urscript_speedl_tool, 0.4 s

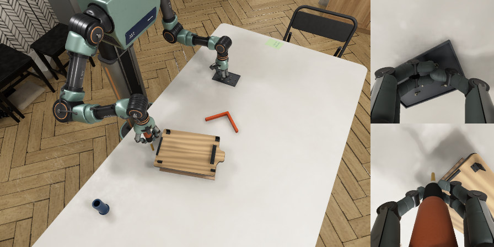R -209 927 545, 0 100 0, 84 0 55, 19, tips 0 -19 145, 12 17 146, -12 17 146. L 156 1074 1048, 0 100 0, -52 0 85, 0, tips 0 6 128, 12 -4 130, -12 -4 130. Base. Camera 1088, -4 83 56, 100 5 0

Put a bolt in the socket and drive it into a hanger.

speedl(in_tool([0.000, 0.000, 0.000, 0.00, 0.00, 0.00]), a=5) # right
rq_move(247) # right
set_thumb([0.000, 0.000, 0.000]) # right
set_index([0.000, 0.000, 0.000]) # right
set_middle([0.000, 0.000, 0.000]) # right
speedl(in_tool([0.000, 0.001, -0.046, 0.00, 0.00, 0.00]), a=5) # left
rq_move(254) # left
set_thumb([0.000, 0.000, 0.000]) # left
set_index([0.000, 0.000, 0.000]) # left
set_middle([0.000, 0.000, 0.000]) # left
set_base([0.000, 0.000, 0.000])
